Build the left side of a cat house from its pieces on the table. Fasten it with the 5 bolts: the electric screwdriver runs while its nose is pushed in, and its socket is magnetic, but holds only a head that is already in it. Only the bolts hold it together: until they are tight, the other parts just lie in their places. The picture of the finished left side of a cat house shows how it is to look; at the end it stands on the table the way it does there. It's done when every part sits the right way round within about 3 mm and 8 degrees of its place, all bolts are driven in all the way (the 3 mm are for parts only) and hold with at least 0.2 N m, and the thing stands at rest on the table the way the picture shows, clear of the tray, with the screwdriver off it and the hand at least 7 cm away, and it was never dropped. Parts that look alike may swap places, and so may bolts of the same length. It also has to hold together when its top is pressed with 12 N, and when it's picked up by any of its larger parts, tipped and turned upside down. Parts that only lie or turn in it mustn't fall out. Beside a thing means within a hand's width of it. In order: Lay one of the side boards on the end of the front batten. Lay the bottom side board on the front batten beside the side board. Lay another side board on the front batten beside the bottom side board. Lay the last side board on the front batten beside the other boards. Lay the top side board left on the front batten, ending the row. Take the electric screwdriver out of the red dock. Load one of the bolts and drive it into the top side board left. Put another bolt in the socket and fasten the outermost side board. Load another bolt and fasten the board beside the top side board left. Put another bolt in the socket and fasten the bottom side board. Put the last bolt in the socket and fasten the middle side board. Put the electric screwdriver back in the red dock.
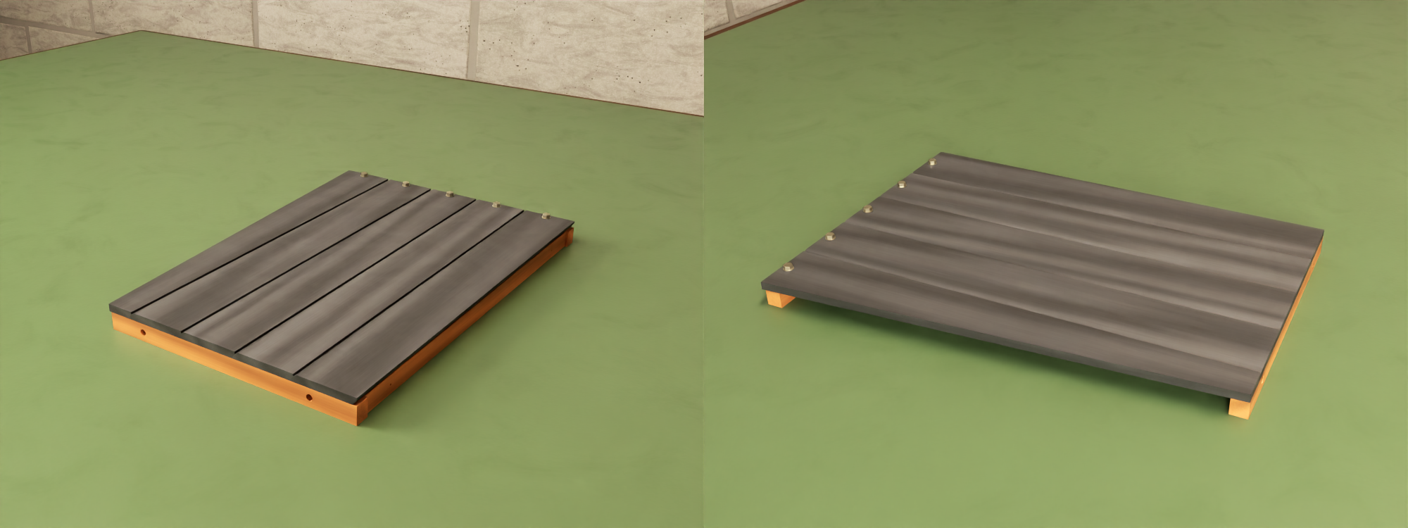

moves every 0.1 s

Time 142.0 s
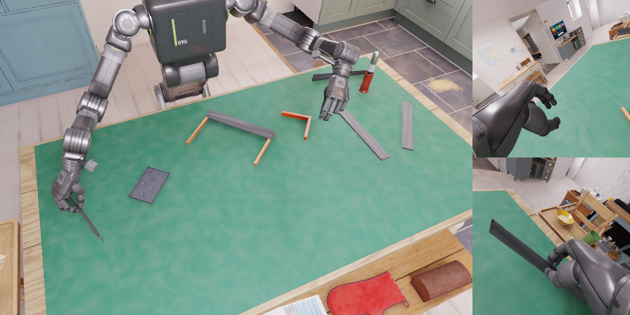C550 R376741398516598491434504425000t516542622i523558625m506557624r490543556l478542551e367719492 L575709470475593473514531594025t515473624i524433625m506433625r490460566l479461560e577701576

R536495537492469494500
R538498540492469494500
R540499540492469494500
R541500538493469494500
R543499537493469494500
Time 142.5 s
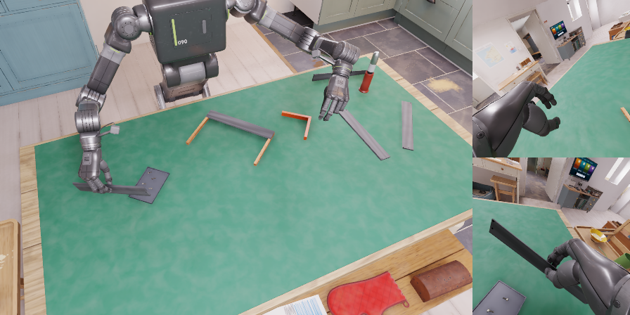C550 R396740417529595490482495402000t516542622i523558625m506557624r490543556l478542551e358726511 L575709470475593473514531594025t515473624i524433625m506433625r490460566l479461560e577701576

R543498536493469495500
R543498537493469495500
R542499537493469494500
R540500537493470494500
R539500537493470494500
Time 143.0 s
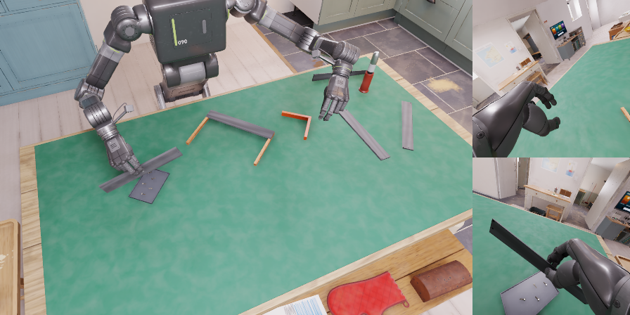C550 R418739436540591497533482407000t516542622i523558625m506557624r490543556l478542551e353727522 L575709470475593473514531594025t515473624i524433625m506433625r490460566l479461560e577701576

R540501535493469494500
R542501534493469494500
R542500534493470494500e505502496
R542499535493470494500t501512495
R542500536493469495500
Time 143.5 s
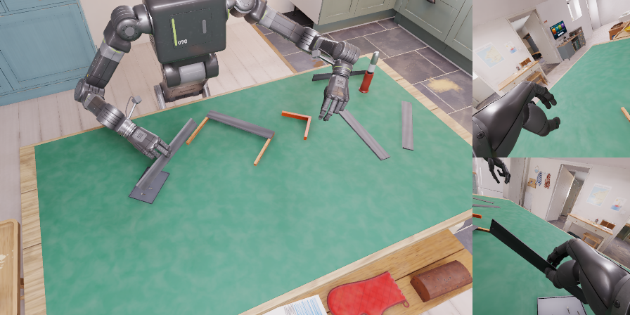C550 R440739455547588508573467440000t516542622i523558625m506557624r490543556l478542551e353727523 L575709470475593473514531594025t515473624i524433625m506433625r490460566l479461560e577701576

R543500537493469495500
R544499536494469495500
R545498536494469495500e528510481
R545499537493469495500
R544501537493470495500
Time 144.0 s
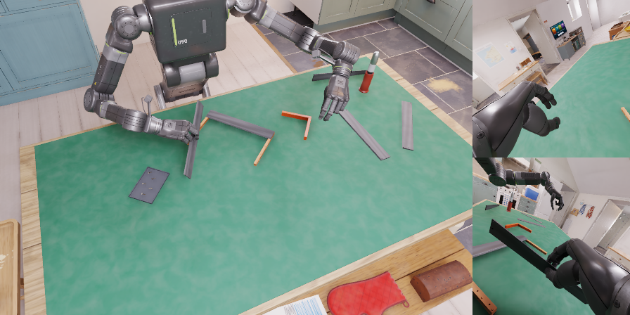C550 R462739474545587522590457489000t516542622i523558625m506557624r490543556l478542551e363731514 L575709470475593473514531594025t515473624i524433625m506433625r490460566l479461560e577701576

R543502537494469495500
R543501537494469495500
R541501537493470495500
R540500536493470495500
R538500534493469496500
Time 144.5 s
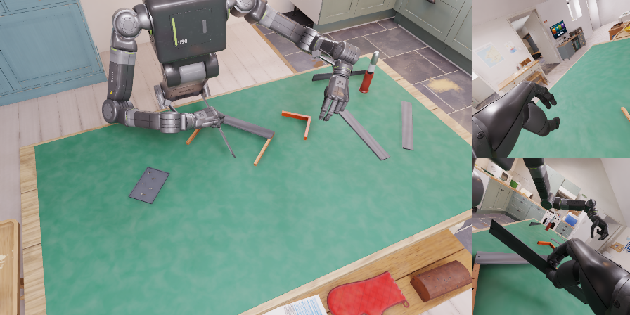C550 R483740493536587534577452541000t516542622i523558625m506557624r490543556l478542551e384734503 L575709470475593473514531594025t515473624i524433625m506433625r490460566l479461560e577701576

R536502531493469496500
R533506529493469496500
R529512526494471496500e546489483
R523518522494474496500
R517523515495478496500
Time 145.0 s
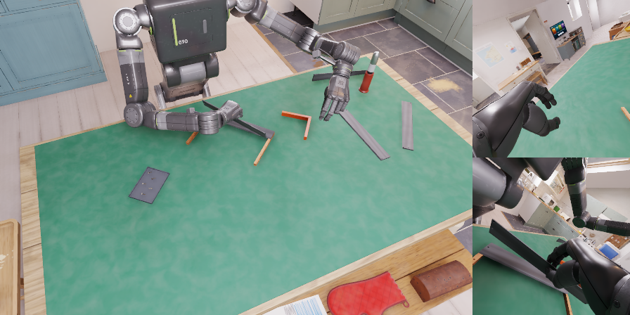C550 R498746507523589539544455578000t516542622i523558625m506557624r490543556l478542551e408730494 L576709470475593473514531594025t515473624i524433625m506433625r490460566l479461560e577701576

R509524508497486497500
R504522503498493499500
R500517501
R499512501
R499509501500500500500
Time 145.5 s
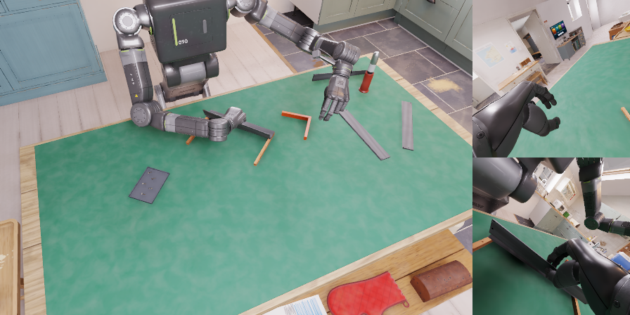C550 R499756508520590539535456583000t516542622i523558625m506557624r490543556l478542551e414729495 L575709470475593473514531594025t515473624i524433625m506433625r490460566l479461560e577701576

R499505501
R499502501
hold
hold
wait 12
Ri499492498
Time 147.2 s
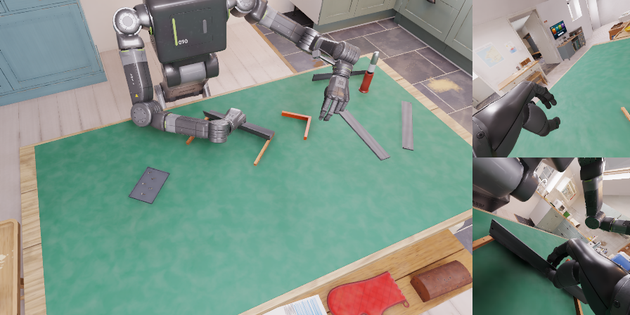C550 R499757508520590539535456583000t516542622i523558625m506557624r490543556l478542551e414730495 L576709470475593473514531594025t515473624i524433625m506433625r490460566l479461560e577701576

hold
hold
hold
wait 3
Ri499492497
hold
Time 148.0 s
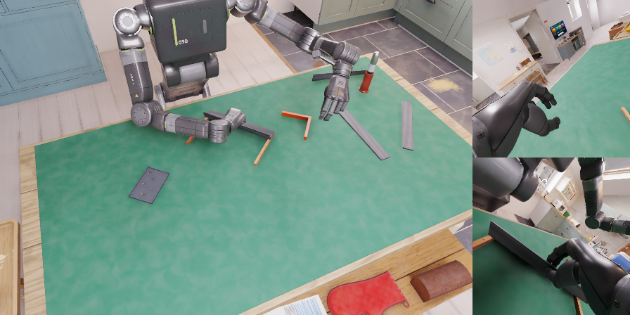C550 R499757508520590539535456583000t516542622i523557625m506557624r490543556l478542551e414730495 L576709470475593473514531594025t515473624i524433625m506433625r490460566l479461560e577701576

hold
hold
hold
hold
hold
Rt501513495
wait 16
R498501501500499499500
R497505501501497498500
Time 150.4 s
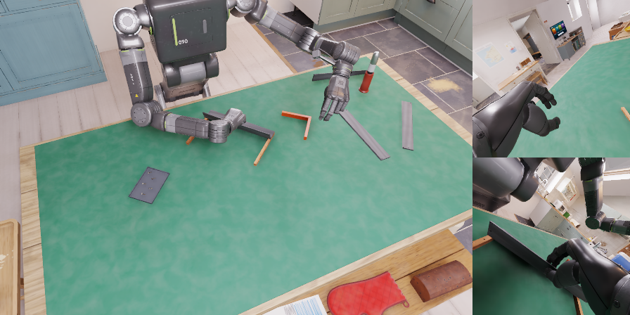C550 R499758508521590539534456583000t516542622i523557625m506557624r490543556l478542551e414730495 L576709470475593473514531594025t515473624i524433625m506433625r490460566l479461560e577701576

R497507501
R498506500
R498504500
R499502500
R499501500
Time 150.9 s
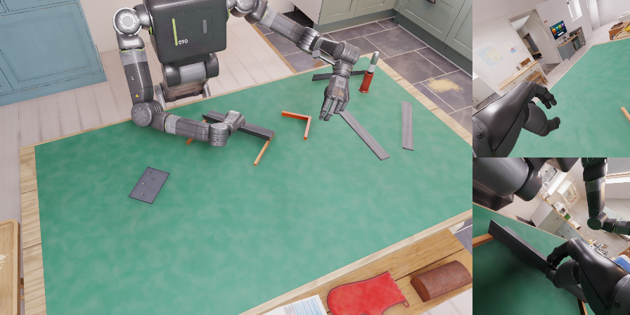C550 R499760508521589541532455583000t516542622i523557625m506557624r490543556l478542551e414730496 L575709470475593473514531594025t515473624i524433625m506433625r490460566l479461560e577701576

Rm500494498
hold
R499499500
hold
Rm499494497
Rt502513495
hold
hold
hold
Ri498491497
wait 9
Rt501513494
hold
hold
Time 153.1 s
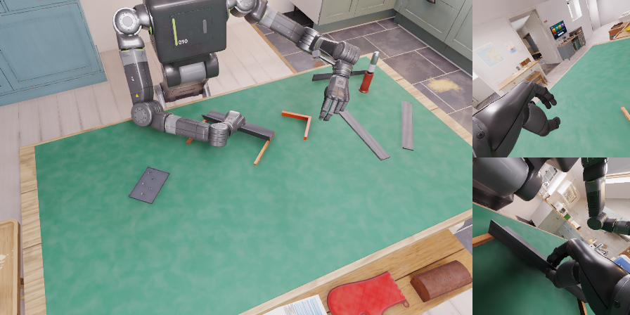C550 R499760508521589541532455583000t516542622i523557625m506557624r490543556l478542551e415730496 L576709470475593473514531594025t515473624i524433625m506433625r490460566l479461560e577701576

hold
Rt501513495
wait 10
R500499500500501500500
hold
R499500500t501512495i499493497
Rt501505498i500497499m500498499
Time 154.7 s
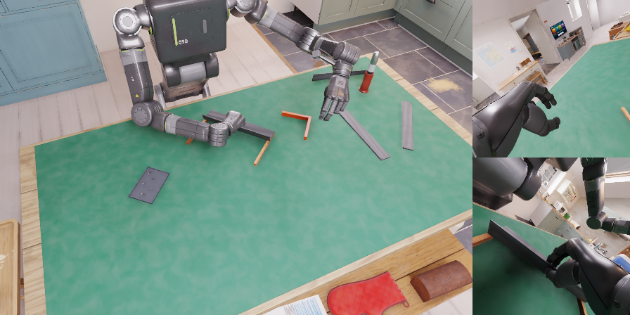C550 R499760508521589541533455583000t516542622i523557625m506557624r490543556l478542551e415730496 L576709470475593473514531594025t515473624i524433625m506433625r490460566l479461560e577701576

Rt500499500i500501500m500501500
Ri500501500
Rt500498500i500502500m500502500
Rt500498500i500502500m500502500
R499499501t500496500i500504500m500504500
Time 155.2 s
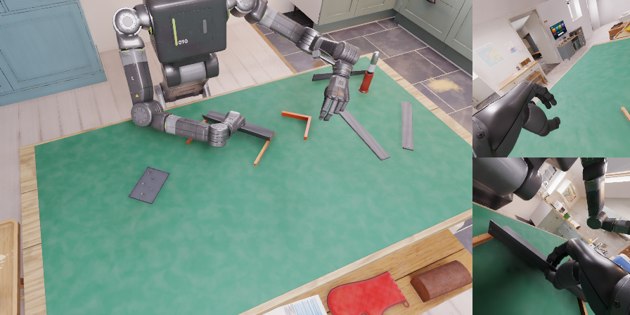C550 R499761508521589541533455583006t516539623i523560625m506560625r490543556l478542551e414730496 L576709470475593473514531594025t515473624i524433625m506433625r490460566l479461560e577701576

Rt500491501i500506500m500506500r500498504l501498502
Rt499491501m500506500r500499503l500499503
Rt499493501m500504501r500498507l501498506
Rt499496501r500500504l500500504
R497501497r500500504l500500502
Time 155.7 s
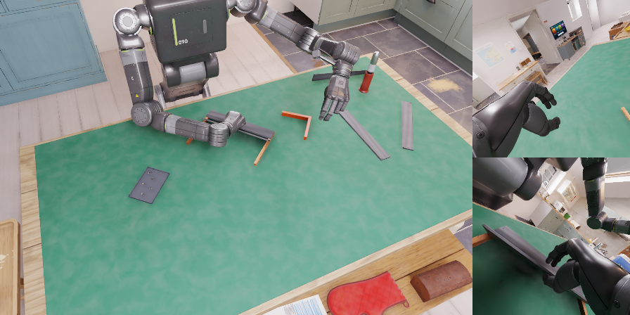C550 R499761508521589541533455583023t515528624i523566625m506566625r490541563l479540557e414730496 L576709470475593473514531594025t515473624i524433625m506433625r490460566l479461560e577701576

R495504492t500499500r500500502l500500502
R495505490r500500502
R495506491r500500502
R496505494l500500501
R496503495r500499501l500499501
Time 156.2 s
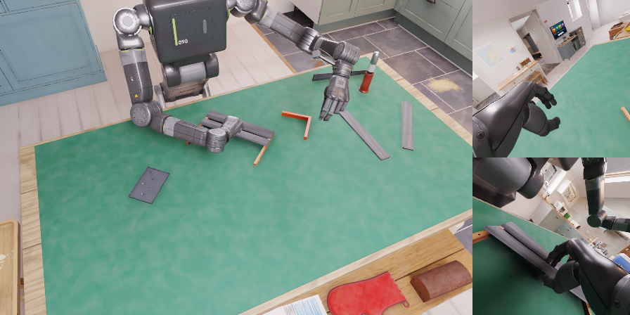C550 R497764504521589541533455583023t515528624i523566625m506566625r490541565l479540559e414729495 L575709470475593473514531594025t515473624i524433625m506433625r490460566l479461560e577701576

R496500494
R496499493
R504499493
R515499492
R522498491
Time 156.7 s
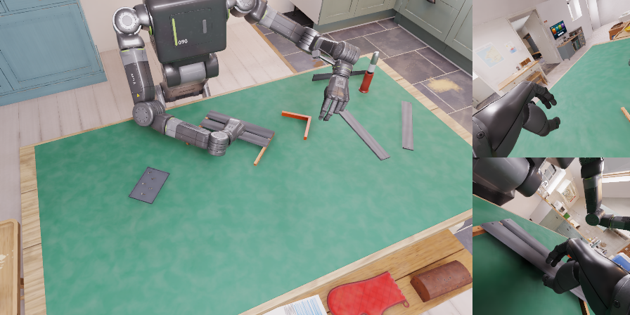C550 R500764500521589541533454583023t515528624i523566625m506566625r490540566l479539559e417728493 L575709470475593473514531594025t515473624i524433625m506433625r490460566l479461560e577701576

R523498489
R522498489
R521498489e525482491
R515498493
R507499499e507491494
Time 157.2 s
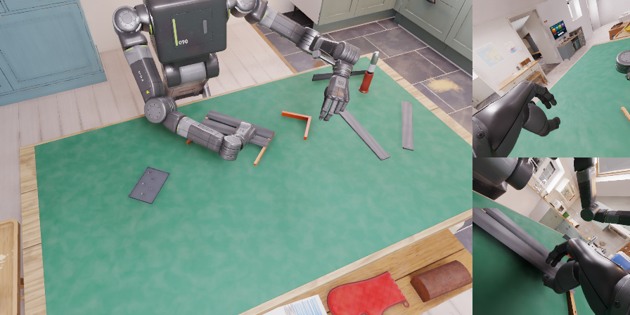C550 R510763495521589541533454583023t515528624i523566625m506566625r490540566l479539559e430720490 L576709470475593473514531594025t515473624i524433625m506433625r490460566l479461560e577701576

R502499505
R501499505e498497497
hold
R500499501
hold
hold
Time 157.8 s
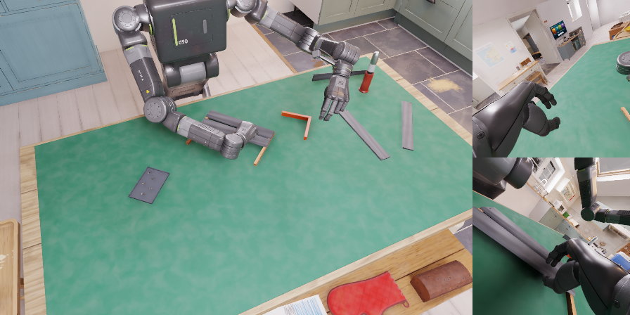C550 R511763496521589541533455583023t515528624i523566625m506566625r490540566l479539559e429719489 L576709470475593473514531594025t515473624i524433625m506433625r490460566l479461560e577701576

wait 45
R499499502
R500499503
R500499504
R500498504
R500499504
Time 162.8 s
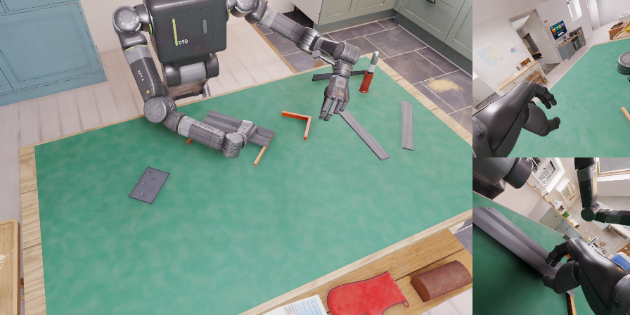C550 R511763498521589540533455583023t515528624i523566625m506566625r490540566l479539559e429719489 L576709470475593473514531594025t515473624i524433625m506433625r490460566l479461560e577701576

R500499504
R500499505
R500499504
R500499503
hold
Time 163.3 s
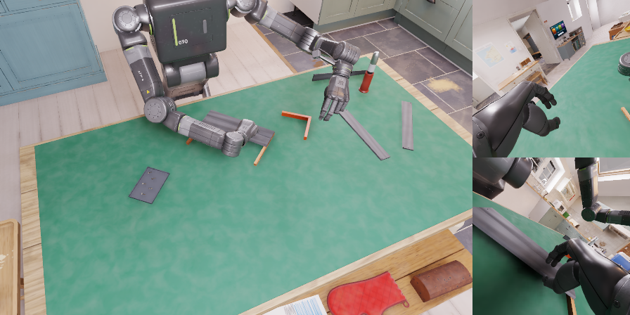C550 R512763499521589540533455583024t515527624i523566625m506566625r490540566l479539559e429720490 L575709470475593473514531594025t515473624i524433625m506433625r490460566l479461560e577701576

hold
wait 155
L500499502500499500500t500501500i500499500
R498497500 L506502506501494500500
R498492499500501500500 L514506512503488501500t500502500m500499500
R497484498500503500500 L523513520505480502500i500499500
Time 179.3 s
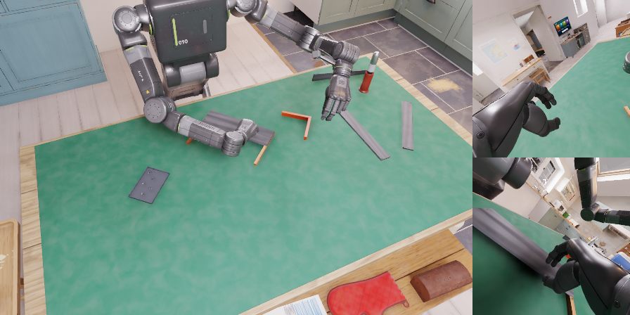C550 R512762499521589540533455583024t515527624i523566625m506566625r490540566l479539559e429720490 L579711472477593473506529595027t515474624i524432625m506433625r490460566l479461560e578701579

R495475497501507501500 L529517525506473503500t500502500i500498500m500498500
R491465493502513502500 L532520528506470503500
R486458488503518502500 L534520528507469503500t500502500i500498500m500498500
R480457481503522502500e457503490 L536521527507468503500
R475462476504523503500 L537522526507468503500t500502500i500498500m500498500
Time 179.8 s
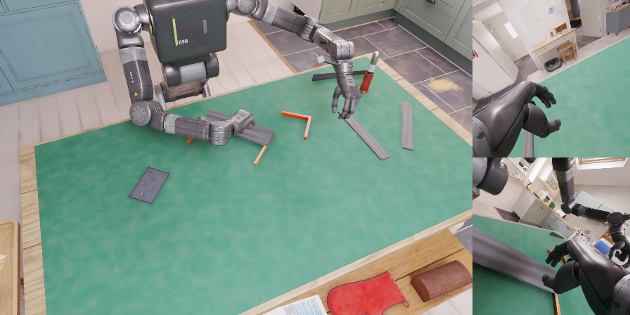C550 R507745494528589537553454571024t515528624i523566625m506566625r490540566l479539559e414722486 L597721485485595474457517589032t515476624i524430625m506430625r490460566l479461560e579697595

R470468471504523503500 L537523525508468503500
R466475467503522503500 L538524525508468503500t500502500i500498500m500498500
R463481463503521502500 L539523525508468502500
R461485460503520502500 L539522525508468502500t500502500i500498500m500498500
R461488460503519503500 L536521524508469502500
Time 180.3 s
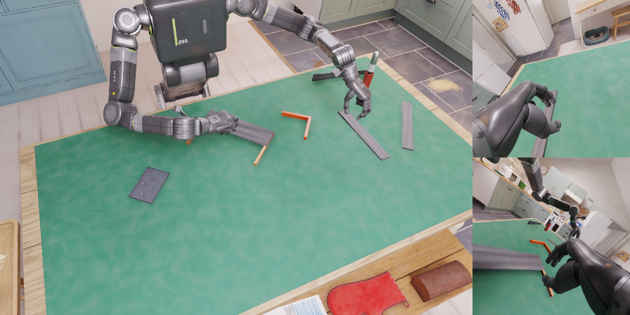C550 R491733477536588530577454543024t515528624i523566625m506566625r490540566l479539559e391721485 L618733498493598480416505554036t515479624i524427625m506427625r490460566l479461560e578698597

R462487462503519503500 L532523521508469503500t500502500i500498500m500498500
R463485464502518503500 L528525519509468503500
R463484463502519502500e464486500 L525527517509468502500
R462485461502519502500 L520533514509468502500
R462487461503519503500 L514538511509470502500
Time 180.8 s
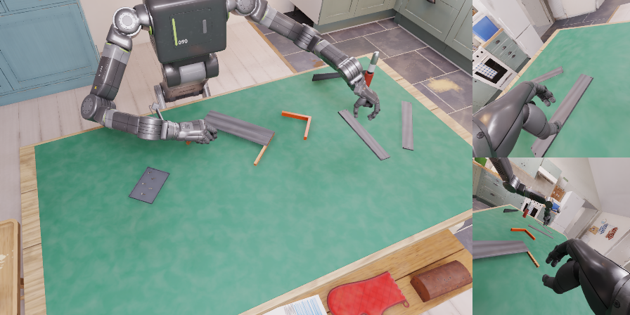C550 R473726457541589521589456513024t515528624i523566625m506566625r490540566l479539559e373715485 L633747508496600491400496503040t514480624i524425625m506425625r490460566l479461560e576705586

R463486462502519503500 L507539505508474502500
R464484462502519503500 L503535502506480501500
R462484462502519503500 L500527500503489501500
R461484463502519503500 L499518500502495500500
R461485464502519503500 L499511499
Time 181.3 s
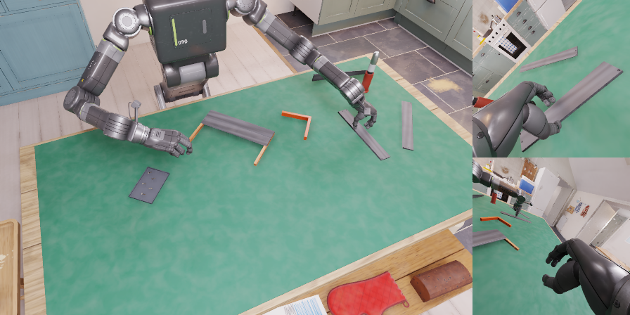C550 R454719437541590511590461481024t515528624i523566625m506566625r490540566l479539559e360708486 L635763511495600498404495474040t514480624i524425625m506425625r490460566l479461560e571710573

R462487465502519503500 L498507499500500500500
R462486462502519503500
R464485463502519503500
R465485464502519503500
R469488469501516503500
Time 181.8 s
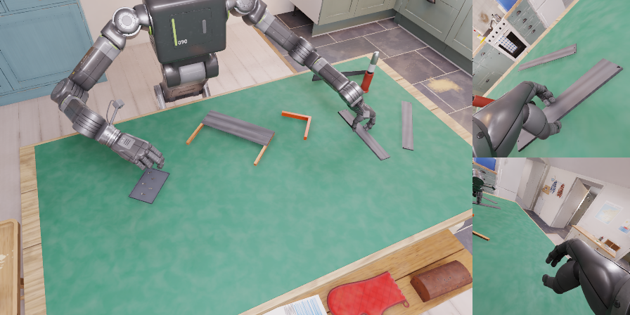C550 R435713418539592502581467451024t515528624i523566625m506566625r490540566l479539559e353700487 L635765510495600498404495474040t514480624i524425625m506425625r490460566l479461560e571711573

R476491477501512502500
R484494485500508501500
R493497494500504501500
hold
hold
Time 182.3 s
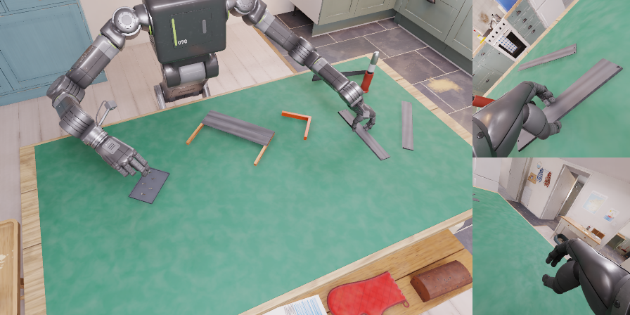C550 R428711411536593498575469441024t515528624i523566625m506566625r490540566l479539559e352697486 L635765510495600498404495474040t514480624i524425625m506425625r490460566l479461560e571711573

R500499501
hold
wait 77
L500500501
L500501502
L500503503
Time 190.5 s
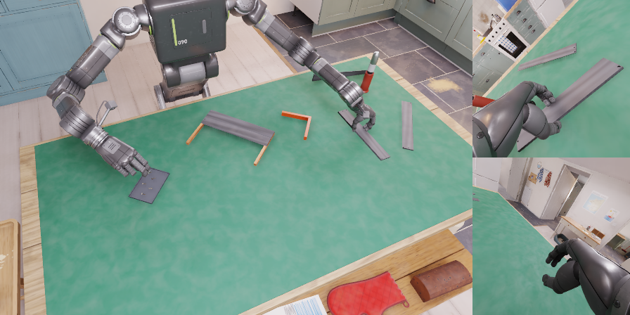C550 R428711411536593498575469441024t515528624i523566625m506566625r490540566l479539559e352697486 L635766511495600498404495474040t514480624i524425625m506426625r490460566l479461560e571711573

L499503503
L499504502
L500504502500501500500
hold
L500503502i500500501
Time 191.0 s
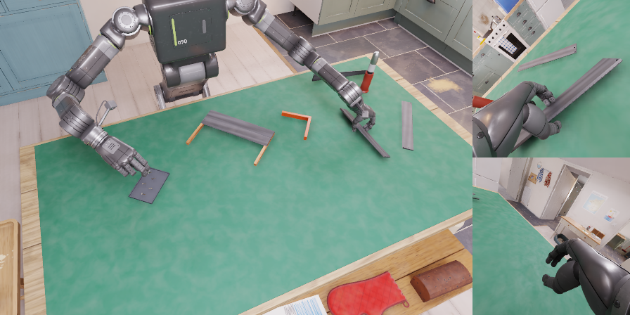C550 R428711411536593498575469441024t515528624i523566625m506566625r490540566l479539559e352697486 L635766511496600498403496475040t514480624i524425625m506425625r490460566l479461560e571711574

hold
hold
L499503501m500499501
hold
L499503501
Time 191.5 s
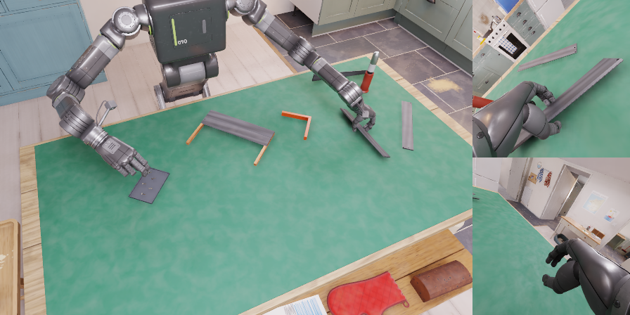C550 R428711411536593498575469441024t515528624i523566625m506566625r490540566l479539559e352697486 L636766511496600498403496475041t514481624i524425626m507425625r490460566l479461560e571711574

hold
Li499501499
Lm499501500
hold
Li500502500e489513493
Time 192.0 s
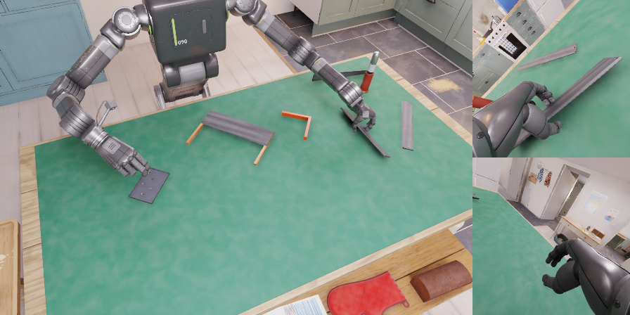C550 R428711411536593498575469441024t515528624i523566625m506566625r490540566l479539559e352697486 L636766511496600498403496475041t514481624i523425625m506424625r490460566l479461560e571711574

hold
L498503501i501501500m500501500
hold
hold
Lm501502500
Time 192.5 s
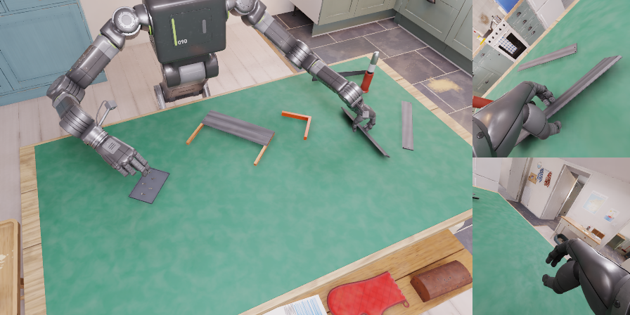C550 R428711411536593498575469441024t515528624i523566625m506566625r490540566l479539559e352697486 L636767511496600498403496474041t514481624i524425625m506425625r490460566l479461560e568715572

L498503500
hold
L498503500m500502500
hold
hold
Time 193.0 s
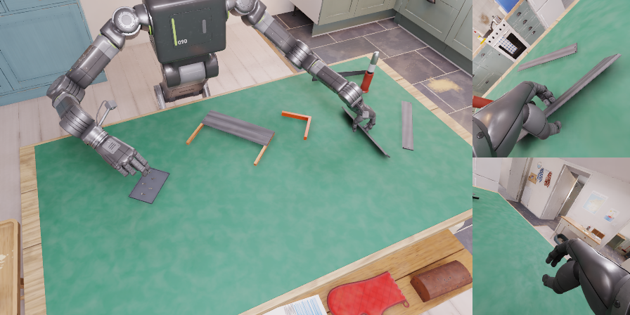C550 R428711411536593498575469441024t515528624i523566625m506566625r490540566l479539559e352697486 L636767511496600498403496474041t514481624i524425625m506425625r490460566l479461560e568715572

Li499502500m500503500
hold
L498503500
hold
hold
Li500501501
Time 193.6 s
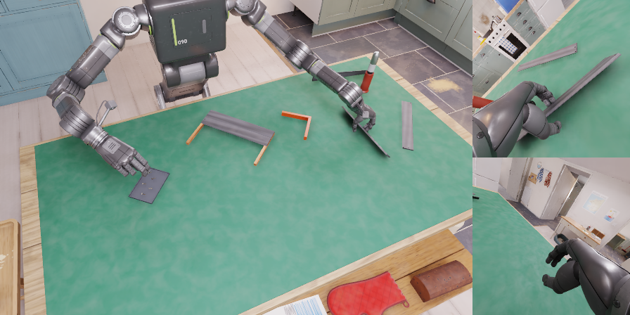C550 R428711411536593498575469441024t515528624i523566625m506566625r490540566l479539559e352697486 L636767511496600498403496474040t514481624i523425625m506425625r490460566l479461560e568715572

hold
hold
Li500502500
hold
Li500502499m500503499
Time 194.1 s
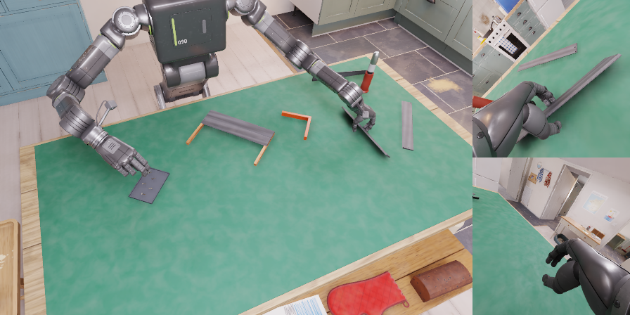C550 R428711411536593498575469441024t515528624i523566625m506566625r490540566l479539559e352697486 L636767511497600498403496474040t514481624i524425626m506425626r490460566l479461560e568715572

hold
L498504500t501496500i500503499m500501499
L497505500i500501500m500500501
L497505500t500496500m500499500
L498505500t500497500
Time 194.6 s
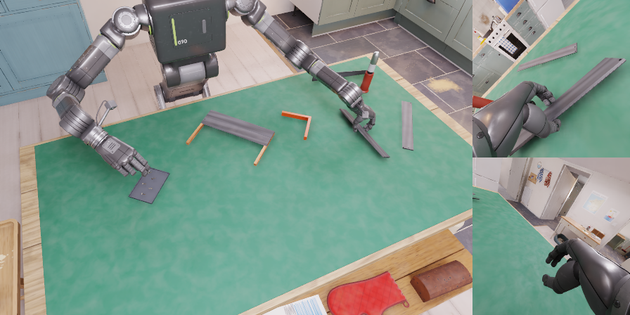C550 R428711411536593498575469441024t515528624i523566625m506566625r490540566l479539559e352697486 L636767511497600498403496474037t515477624i524425625m506425625r490460566l479461560e568715572

L500505501t500501500i500501500m500501500
L501505501t501494499i500504499m500504499r500500499l500500499
L501505502t501487497i500508499m500508499r500500497l500500497
Lt501483496i499509499m500509498
L499504501t501490497i499507499m500505499r500500497l501500497
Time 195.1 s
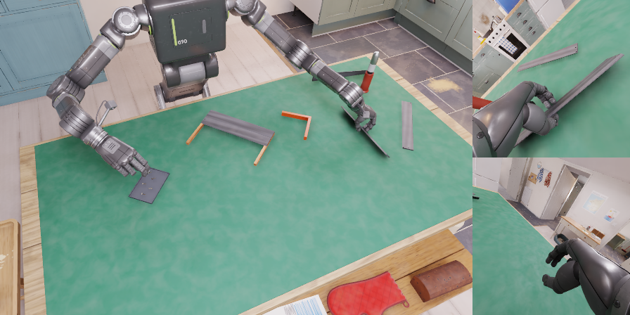C550 R428711411536593498575469441024t515528624i523566625m506566625r490540566l479539559e352697486 L637767512497600498403496474017t516463621i523429625m506433624r490460563l479461557e568715572

Lt501492498i499509499m500506499r500500497l501500497
Lt500495499i499509499m500505499
Lt500495499i500509499r500500497l500500498
Lt500495499i500508499m500504499r500500497l500500498
hold
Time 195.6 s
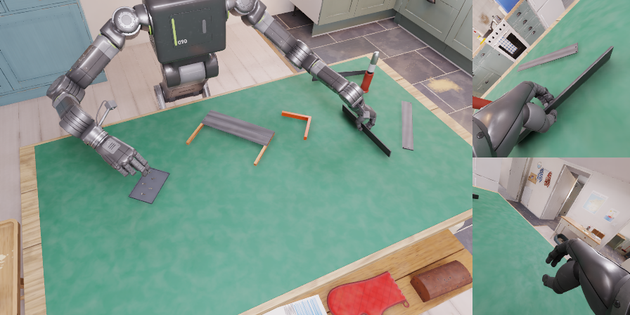C550 R428711411536593498575469441024t515528624i523566625m506566625r490540566l479539559e352697486 L637767512497600498403496474004t517457620i523436624m506439622r491460559l480461553e568715572

Lt500500501i499505500m500501501r500499498l500499498
Lt499504502i500503500
Lt499505502i500502500m500499501r499499498
Lt499504502r499499499l500499500
Lt499507502i500501500m500498501r499499500l499499500
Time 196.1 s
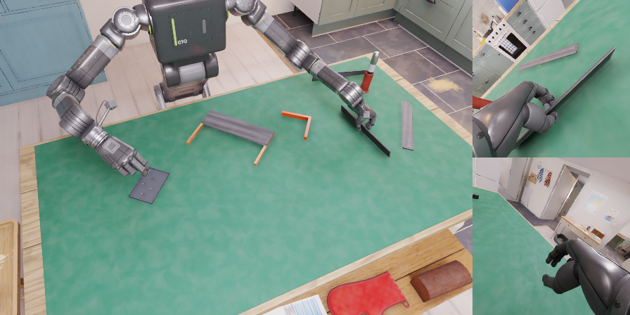C550 R428711411536593498575469441024t515528624i523566625m506566625r490540566l479539559e352697486 L637767512496600498403496474009t516462623i523437625m506438624r490459557l479460552e568714572

Lt499511502i500497500m500496501r500501509l500501507
Li500497501
Li500497501m500497501
Li501497501
Li501497501l500500501
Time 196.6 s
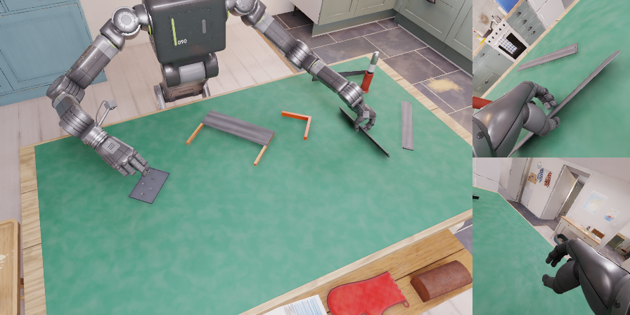C550 R428711411536593498575469441024t515528624i523566625m506566625r490540566l479539559e352697486 L636767512496600498403496474022t515472624i523435625m506434625r490460566l479461559e568715572

hold
Li501497501
hold
hold
Li501496501
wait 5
Li501495501
Lm500499501
hold
hold
hold
Lt500502500i501493501m500497501
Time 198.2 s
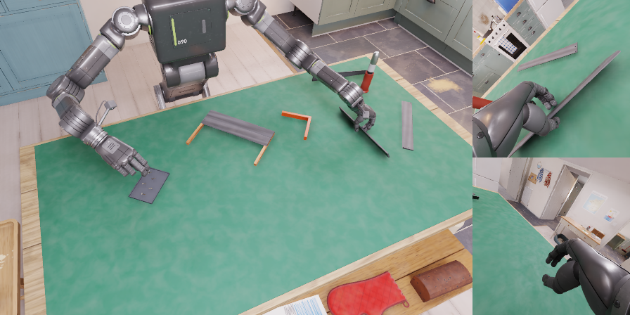C550 R428711411537593498575469441024t515528624i523566625m506566625r490540566l479539559e352697486 L636767512496600498403496475023t515472624i524435625m506434625r490460566l479461559e568715572

L500502501t500504500i501491501m500495501
L500500501t500502500m500496501
L502497502
L503493503t500498500i500498501m500501500
L502490503t500495500i499506500m500505500
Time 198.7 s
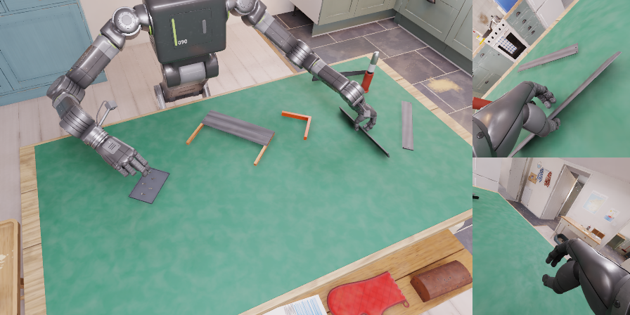C550 R428711411536593498575469441024t515528624i523566625m506566625r490540566l479539559e352697486 L637766512495600498403495475030t515474624i524427626m506432626r490460566l479461559e568714572

L501489502i499509499m500506499
L500491501t500495500i500509499m500506499
L500493501t500496500i500507500m500506500
L500496501i500505500
Lt500496500i500504500
